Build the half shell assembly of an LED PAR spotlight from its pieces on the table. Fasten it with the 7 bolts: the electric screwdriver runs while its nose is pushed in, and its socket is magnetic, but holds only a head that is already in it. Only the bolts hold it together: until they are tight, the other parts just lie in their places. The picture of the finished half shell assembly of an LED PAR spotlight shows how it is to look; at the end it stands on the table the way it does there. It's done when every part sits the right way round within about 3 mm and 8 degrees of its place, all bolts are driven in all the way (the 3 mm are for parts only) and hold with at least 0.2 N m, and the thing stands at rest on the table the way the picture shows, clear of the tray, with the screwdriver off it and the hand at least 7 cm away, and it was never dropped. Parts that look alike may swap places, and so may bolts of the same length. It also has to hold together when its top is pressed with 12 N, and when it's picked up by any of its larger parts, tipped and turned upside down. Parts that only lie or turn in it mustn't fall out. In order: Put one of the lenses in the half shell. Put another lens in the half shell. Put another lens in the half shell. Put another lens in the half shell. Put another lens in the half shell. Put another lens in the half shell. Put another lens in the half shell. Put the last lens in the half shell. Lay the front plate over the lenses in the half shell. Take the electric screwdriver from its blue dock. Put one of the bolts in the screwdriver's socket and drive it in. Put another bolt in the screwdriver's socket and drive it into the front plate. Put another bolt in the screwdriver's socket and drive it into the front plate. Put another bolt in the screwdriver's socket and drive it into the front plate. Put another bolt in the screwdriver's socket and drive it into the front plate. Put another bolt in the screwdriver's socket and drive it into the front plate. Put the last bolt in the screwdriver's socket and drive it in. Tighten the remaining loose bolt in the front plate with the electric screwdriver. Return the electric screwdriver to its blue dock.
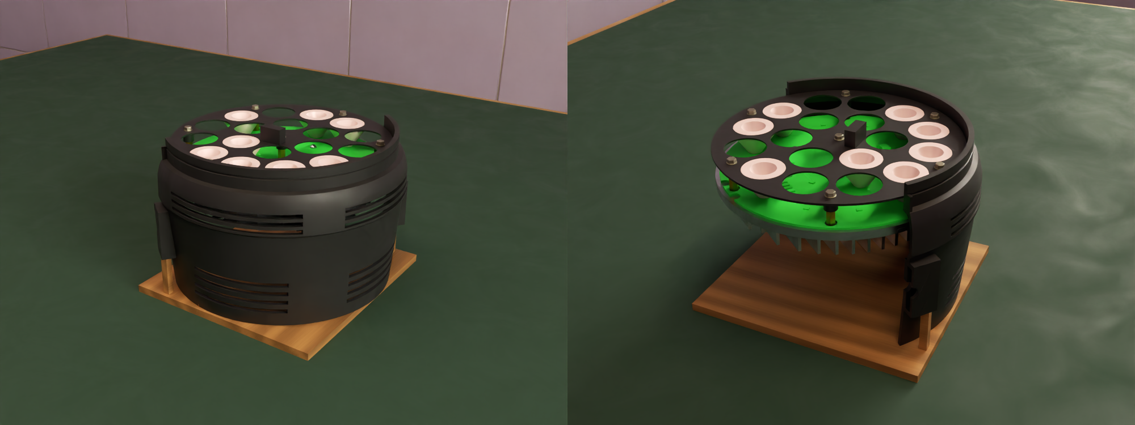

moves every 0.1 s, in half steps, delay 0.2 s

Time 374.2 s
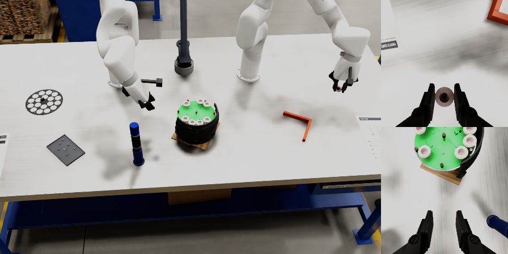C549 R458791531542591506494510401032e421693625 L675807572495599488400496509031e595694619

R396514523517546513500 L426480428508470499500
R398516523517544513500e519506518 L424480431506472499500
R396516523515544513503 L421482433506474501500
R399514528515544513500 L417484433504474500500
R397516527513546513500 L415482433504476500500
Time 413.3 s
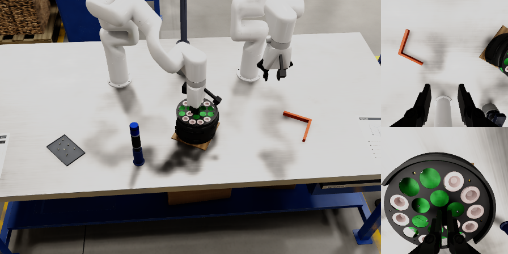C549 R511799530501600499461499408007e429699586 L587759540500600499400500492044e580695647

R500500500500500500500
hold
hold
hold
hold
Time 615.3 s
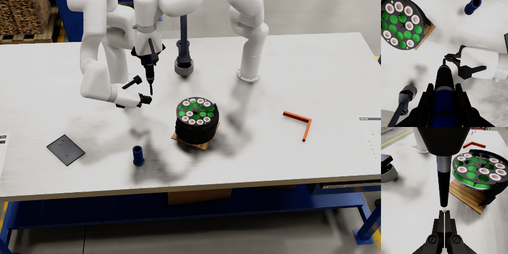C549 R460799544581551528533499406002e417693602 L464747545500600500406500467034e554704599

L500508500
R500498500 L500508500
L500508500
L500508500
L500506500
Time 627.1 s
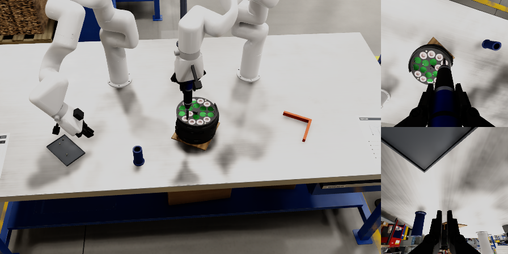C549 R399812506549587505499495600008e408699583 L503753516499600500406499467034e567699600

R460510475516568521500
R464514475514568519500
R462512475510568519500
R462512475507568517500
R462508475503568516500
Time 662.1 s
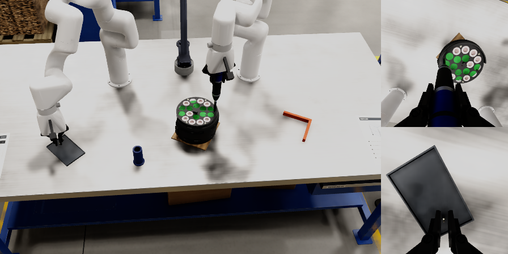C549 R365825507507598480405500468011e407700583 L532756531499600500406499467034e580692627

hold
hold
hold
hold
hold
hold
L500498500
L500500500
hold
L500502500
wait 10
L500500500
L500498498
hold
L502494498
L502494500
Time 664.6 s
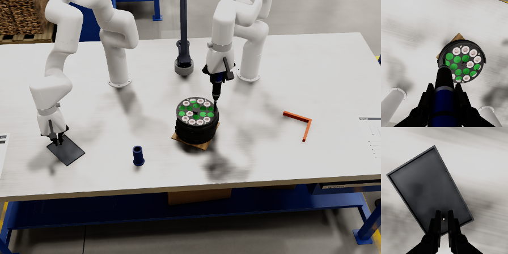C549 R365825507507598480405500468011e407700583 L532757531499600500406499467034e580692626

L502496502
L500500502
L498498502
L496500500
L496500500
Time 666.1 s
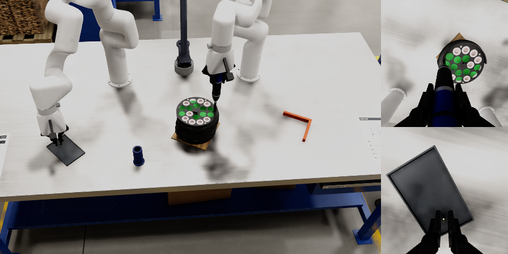C549 R365825507507598480405500468011e407700583 L532757531499600500406499467034e580692627

hold
hold
hold
Le492500503
hold
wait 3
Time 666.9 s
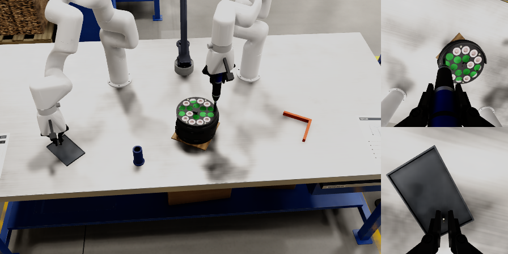C549 R365825507507598480405500468011e407700583 L532757531499600500406499467034e579692627

L500504500
L502506502
L502510502
hold
L502510502
hold
L502510504
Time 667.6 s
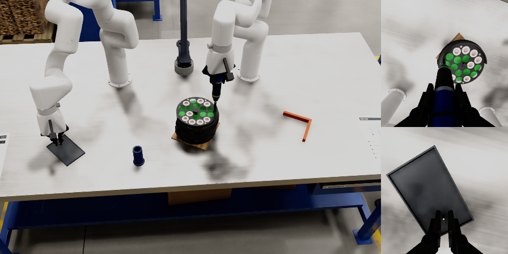C549 R365825507507598480405500468011e407700583 L532758532499600499406499467034e580692628

L502510502
L502512502
hold
hold
hold
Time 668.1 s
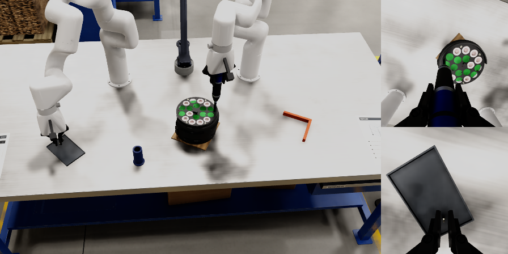C549 R365825507507598480405500468011e407700583 L532758532499600499406499467034e580692628

hold
hold
hold
R500504500
R502508502500498500500 L502512502
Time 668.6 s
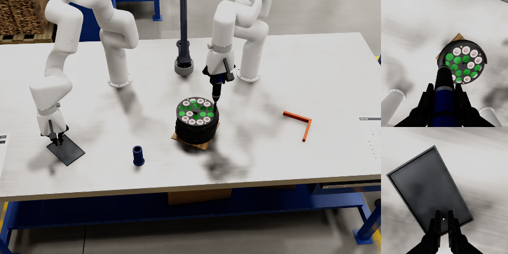C549 R365825507507598480405500468011e407700583 L532758532499600499406498467034e580692628

R502514502
R502514500500498500500
R502514500
R500508498 L502512502
hold
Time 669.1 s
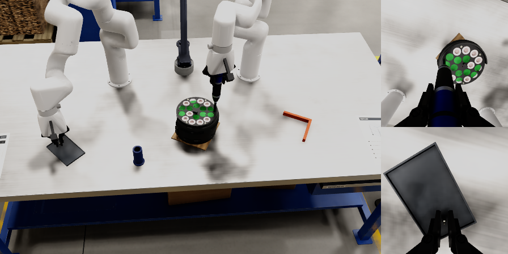C549 R366828507507598480406500466011e406701581 L532758532499600499406498467034e580692628

hold
hold
L500512502
hold
hold
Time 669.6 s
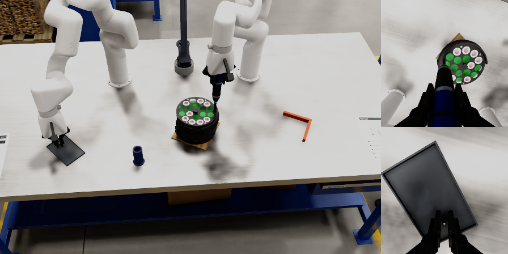C549 R366829507507598480406500466011e406701581 L532759532499600499406498467034e580692628

L502512502
R500502500
R500502500500500500489
hold
L502512502
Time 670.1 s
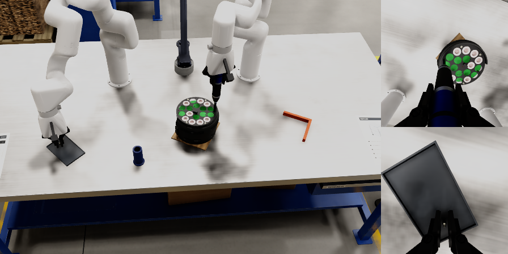C549 R366829507507598480406500466011e406701581 L532759532499600499406499467034e580692628

hold
hold
hold
L502512502
hold
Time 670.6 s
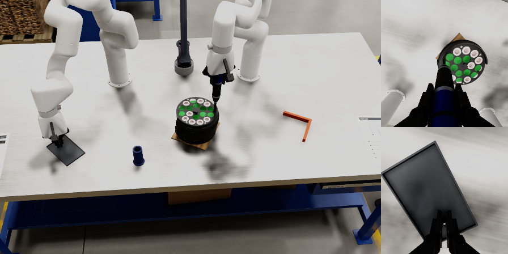C549 R366829507507598480406500466006e406701581 L532759532499600499406498467034e580692628

hold
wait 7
R500498500
R498494496
R497492488
R495496484
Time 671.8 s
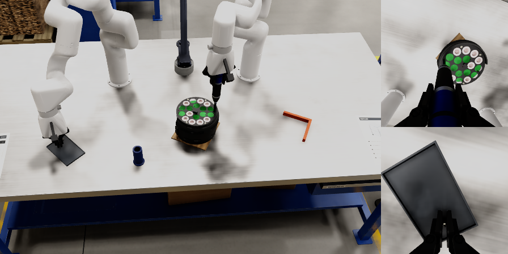C549 R366829507507598481406500466006e406701581 L532759532499600499406498467034e580692628

R497504490
R498508496
hold
R500502500500500500514
R500500502500500500506
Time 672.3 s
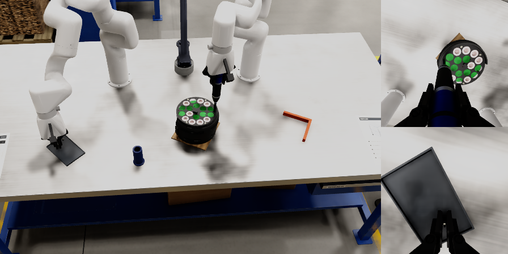C549 R365829504507598480406500466006e405702579 L532759532499600499406498467034e580692628

hold
hold
R498502500
hold
hold
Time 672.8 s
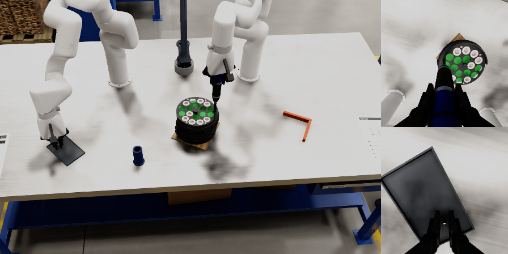C549 R365829505507598480406500466013e405702580 L532759532499600499406498467034e580692628

hold
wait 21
L500510502
L500508502
L500502500
L500498498
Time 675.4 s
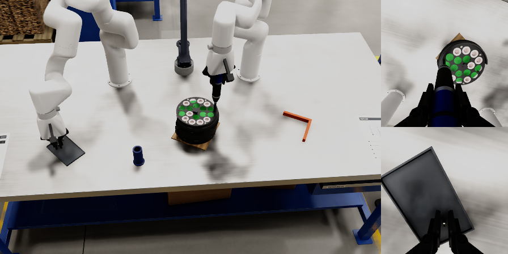C549 R365829505507598480406500466012e405702580 L532759532499600499406499467034e580692628

L500490498
L500484500
L500470500
L500458500
L500464500
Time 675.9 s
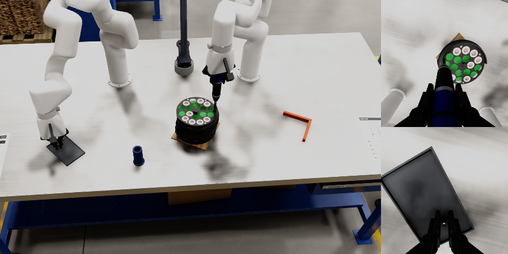C549 R365829505507598480406500466012e405702580 L532756532499600499406499467034e580692628

L498476500
L498484498
hold
hold
hold
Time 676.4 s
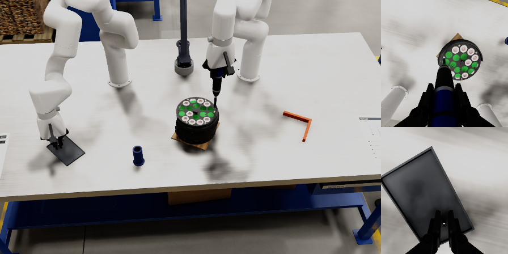C549 R365829505507598480406500466012e405702580 L532750532499600500406499467034e579692627

hold
R500500500
R500496500
R500492502504500502500
R500488502512498505500
R499488506523498508503
R495488514535500511503
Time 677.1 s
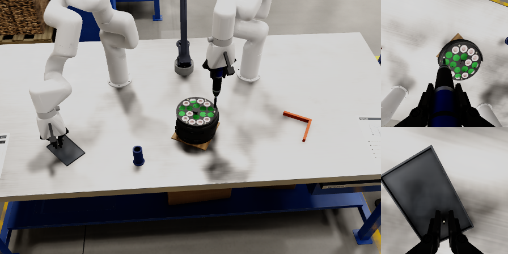C549 R365828505506599484406500466012e407701580 L532750531499600499406499467034e579692627

R495490518541500515497
R493492517543500516500
R493496517539500513500
R495498512529500510500
R498500506517500507500
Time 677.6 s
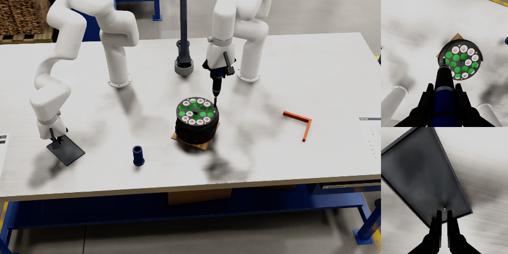C549 R364826509494598517406500466009e411704574 L532750532499600499406499467034e579692627

hold
hold
hold
hold
R500500500
hold
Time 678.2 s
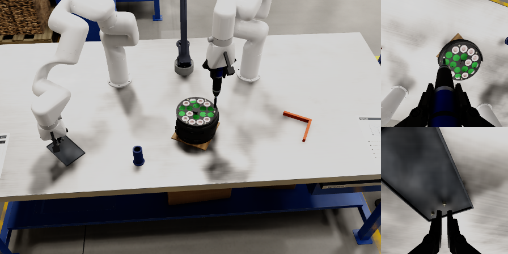C549 R363825510491597524406500466009e412706571 L532750531499600499406499467034e579692627

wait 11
R500502500
R500508500500498500500
R500512498
R502514498500498500500
R500512498500498500500
R500510500
hold
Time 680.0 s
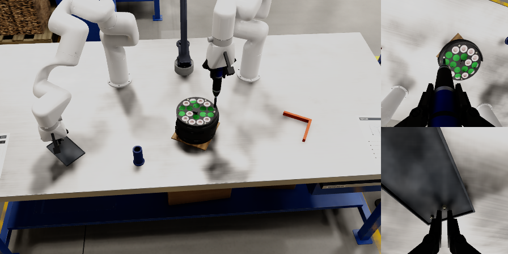C549 R363828510491597524406500465009e412707570 L532750532499600499406499467034e579692627

hold
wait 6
R500502500500500500495
hold
hold
R500502500500500500494
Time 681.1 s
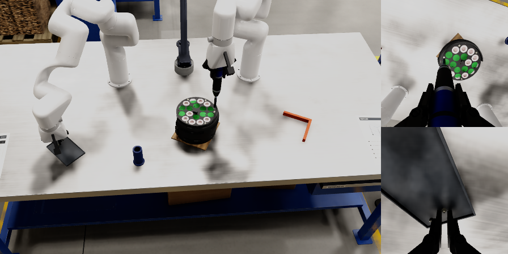C549 R363829510491597524407500464003e412707569 L532750531499600499406499467034e579692627

hold
hold
hold
hold
hold
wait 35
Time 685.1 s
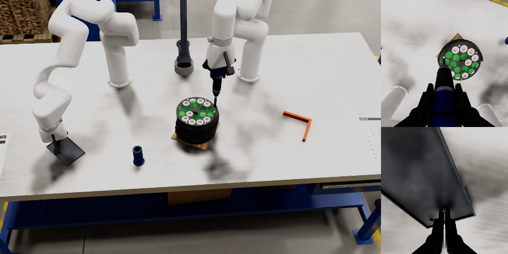C549 R363829510491597524407500464002e412707569 L532750531499600499406499467034e579692627

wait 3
L498496502
R500494502 L492496503
R500486502 L480496504
R504472502500498498500 L459494507
R512462505501494494500 L441492511
R529456509501486486500 L418488517
R551456516504478476500 L406490520
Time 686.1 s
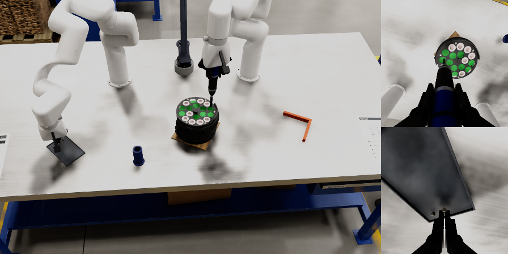C549 R364824510492597524407502462002e412705573 L524750533499600500406499467034e578692625

R574460524503468466500 L396492523
R588466531502462456500 L396492521
R599472536500456450500 L396492519
R605470535496454448500 L394492521
R607474535492454447500 L394488523
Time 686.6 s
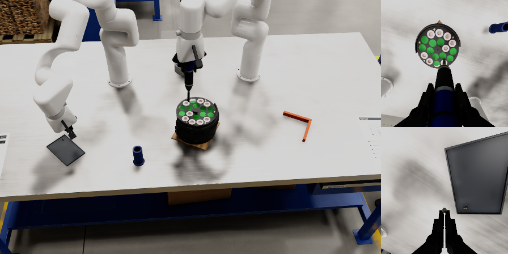C549 R383814517514596526427528438002e412699584 L498748538499600500406499467034e571694615

R605474535488456447500 L396488523
R605476537487456445500 L400490522
R603478535482458446500 L412496517
R605478537479458444500 L427500512
R603476537476462446500 L447502510
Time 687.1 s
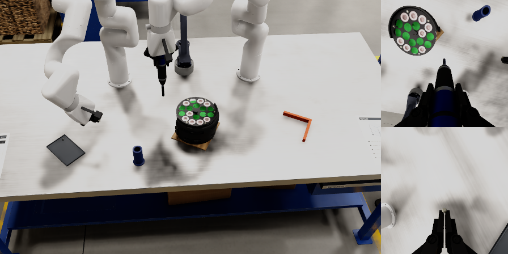C549 R411808526546584528476542413002e412696592 L472746544500600500406499466034e559700603

R603474537472464445500 L470502503
R605474537470466445500 L486504503
R605476537470470447500
R603478537472476451500
R594482532475482462500
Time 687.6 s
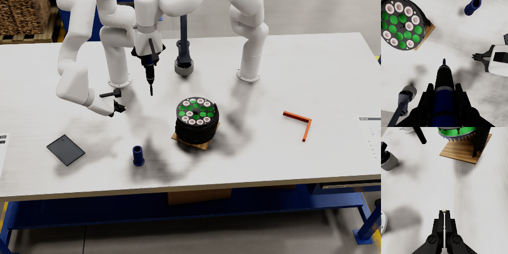C549 R437801536571564529521520404002e414694597 L464747545499600499406499467034e554703600

R584488529480488472500
R568494524487492483500 L500498500
R551498518
R531498511498500496500
R521500510
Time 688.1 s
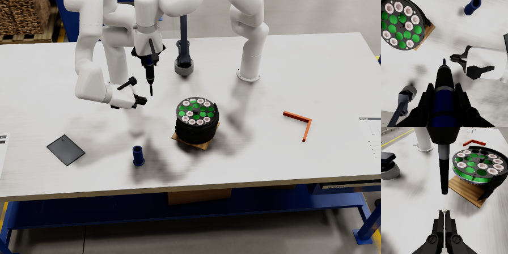C549 R457798543581551529534500406002e416693601 L465748545499600499406499467034e554703600

R510500503
hold
R500498500
hold
hold
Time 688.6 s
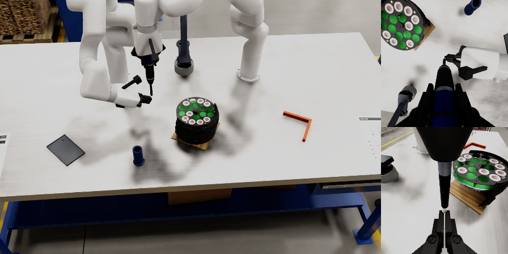C549 R460798544581550529534499406002e416693602 L465748545499600499406499467034e554703600

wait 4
L500498500
L498500500
L498504500
L498508500
L498506500
L498504500
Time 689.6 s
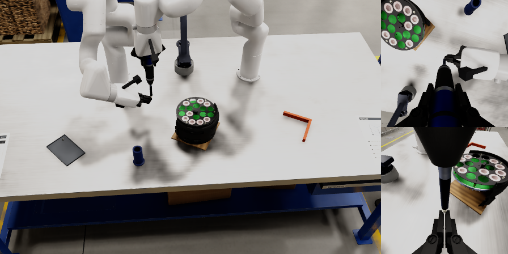C549 R460798544581550529534500406002e416693602 L464749545499600500406499467034e554703600

L498502500
L500504500
L500504500
L500504500
R500498500 L500496500
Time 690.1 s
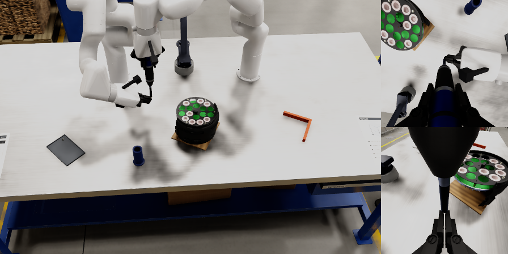C549 R460798544581551529534500406002e416693602 L464750545499600500406499467034e554703600

hold
hold
hold
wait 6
L500498500500496500500
L500498500500486500500
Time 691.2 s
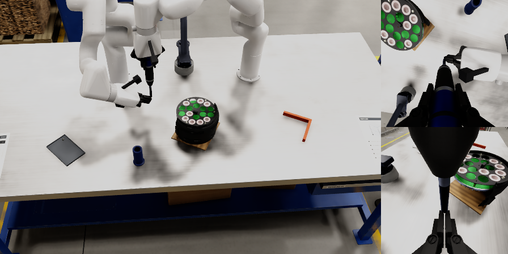C549 R460798544581551529534499406002e416693602 L464750545499600499406499467034e554703600

L500500500502474500500
L500500500502466500500
L500500500500462500500
L500498502500460500500
L500498500500460500500
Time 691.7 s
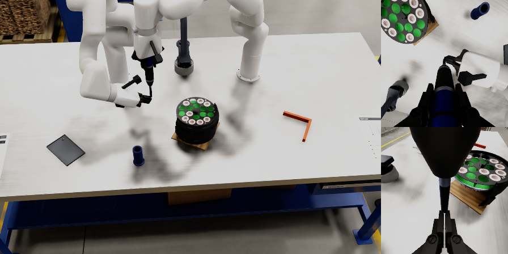C549 R460798544581551529534500406002e416693602 L464750545499600500416499446034e553703600

L500498500502460500500
L500496502500460500500
L500498502500460500500
L500498502500460500500
L502500500502460500500
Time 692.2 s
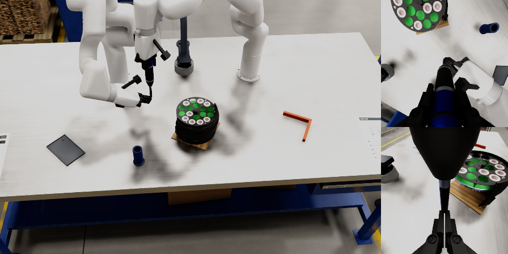C549 R460798544581550529534499406002e416693602 L464750545500600499441499419034e553703601

L502500500502460500500
L500500500500460500500
L500500502500460500500
L500500500502460500500
L500500500502466500500
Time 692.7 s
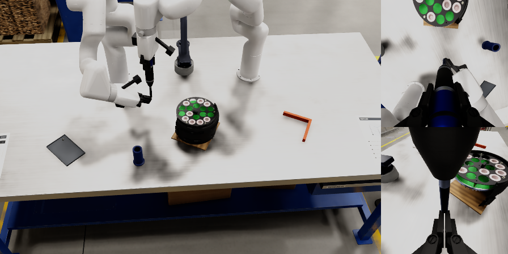C549 R460798544581551529534500406002e416693602 L464750545500600500474499403034e553703602

L500500500500474500500
hold
L500500500500500500500
L500500500500506500500
hold
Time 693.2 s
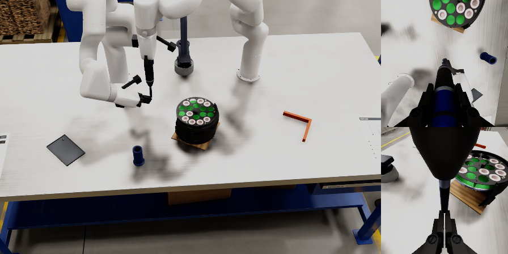C549 R460798544581551529534500406002e416693602 L464750545500600500492500400034e553703602

hold
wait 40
R500500500500500500514
R500500500500500500503
R498500500
R490500497
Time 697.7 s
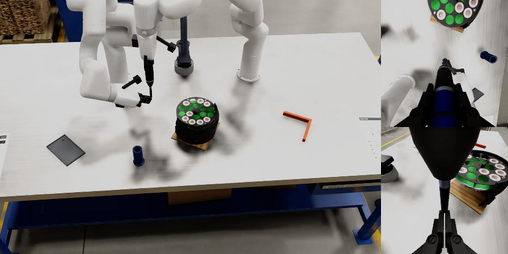C549 R460798544581551529534499406010e416693603 L464751545500600500490500400034e553703602

R479502492
R461504487504504504500
R445508481507508513500
R424512474512516521500
R412516471518524530500 L504494498500504500500
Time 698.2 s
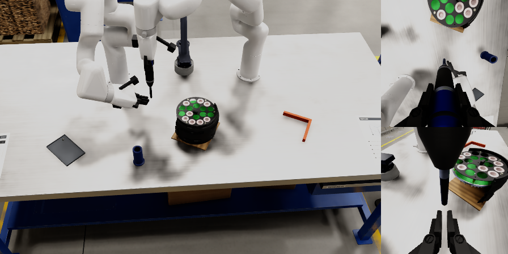C549 R454799542581552528532502405008e415693601 L464751545500600500490500400034e553703602

R400520468521534540500 L511494493500514500500
R400524468522540544505 L521492488500526502500
R394526467522546546500 L536496483500540500500
R394526467518548544500 L548496480500552500500
R395522465514550543496 L554498476500560500500
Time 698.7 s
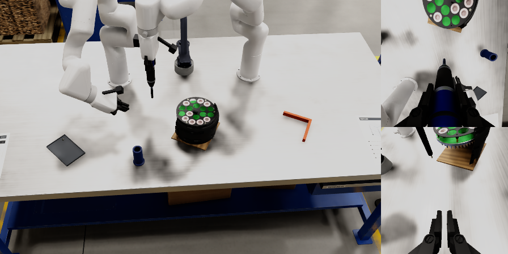C549 R430804534568571518501524403011e413693602 L467750543499600500477500403034e556701603

R395522465513552541500 L558500473500566500500
R395524463511554539500 L560502473500570500500
R391528463507558537500 L560500473500568500500
R395528463503558534500 L556500477500562500500
R395528463499560534500 L550502482500556500500
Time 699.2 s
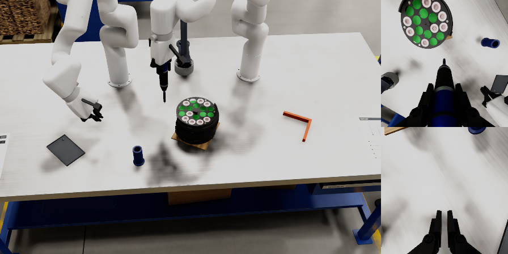C549 R402810525543590502448527419010e412693602 L482751537499600500427499431034e564698606

R397528463497560532500 L539506485500544500500
R401528466494558528500 L527506486498530500500
R414530471490550521505 L515506493500516500500
R436536479491538517500 L506502497500506500500
R457536486493526511500 L502500500500502500500
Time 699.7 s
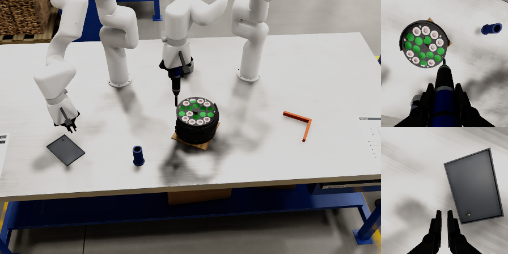C549 R375817515515598486410508457010e409695594 L492753533499600500406499465034e567696608

R479534492495514508496
R493524493498506504500
R502516496
hold
R502504500
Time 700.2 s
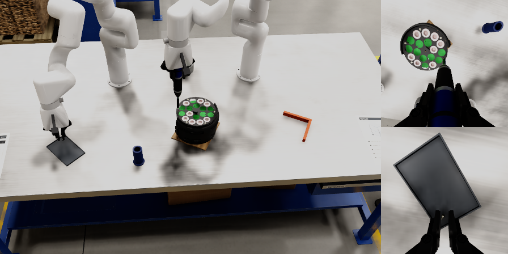C549 R367825513506598480404500473012e408698587 L493753533499600500406499466034e568696609

hold
hold
hold
hold
hold
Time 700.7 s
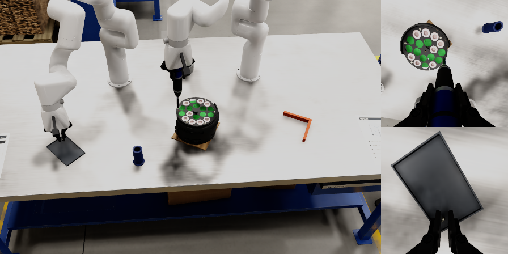C549 R368826512506598480404500473011e408698587 L493753533499600500406499466034e568696609

hold
hold
hold
hold
hold
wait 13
